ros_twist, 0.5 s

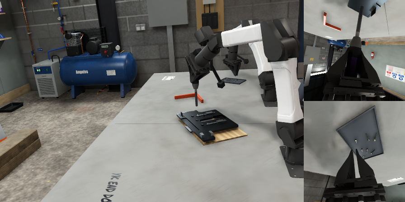R 213 -696 42, 9 -12 -99, 72 69 -2, 10. L 410 -37 193, 57 -55 -61, 70 71 0, 30. Camera 276 1222 540, 25 -91 -32, -97 -23 -10

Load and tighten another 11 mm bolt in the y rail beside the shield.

right_twist: {linear: {x: 0.004, y: 0.019, z: -0.034}, angular: {x: 0.23, y: 0.17, z: 0.00}}
right_gripper: {position: 0.010}
left_twist: {linear: {x: 0.000, y: 0.000, z: 0.001}, angular: {x: 0.00, y: 0.00, z: 0.00}}
left_gripper: {position: 0.020}
